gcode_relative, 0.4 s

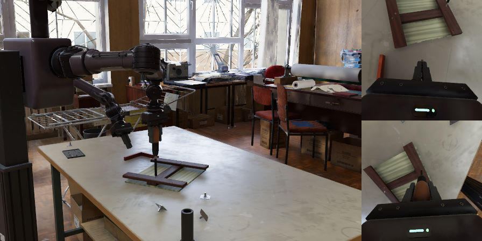R 391 -310 214, 1 0 -100, -100 0 -1, 35. L 496 20 97, -1 -62 -78, -100 0 1, 2. Base. Camera -688 -1566 651, 68 70 -21, 71 -70 0

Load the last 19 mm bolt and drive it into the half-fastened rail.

T1 G91 G1 X-1.6 Y3.0 Z-0.3 A0.0 B0.0 C0.0 S0.0
T2 G91 G1 X-0.8 Y-6.0 Z5.1 A-0.2 B-0.5 C-0.5 S0.2
